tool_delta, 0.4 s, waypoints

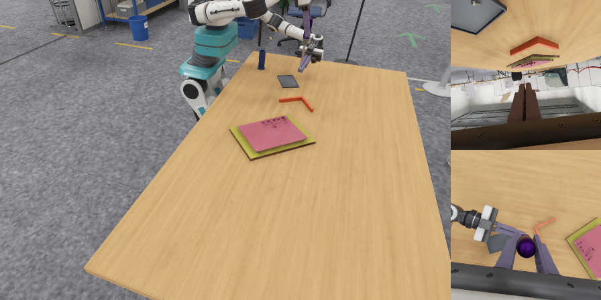R 394 457 1408, 24 97 -8, -34 0 -94, 32. L 393 647 1421, -48 26 -84, 87 0 -50, 2. Base. Camera 783, 0 64 76, 100 0 0

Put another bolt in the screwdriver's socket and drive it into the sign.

R498502512500500500468 L501500500500500500501 B500500500
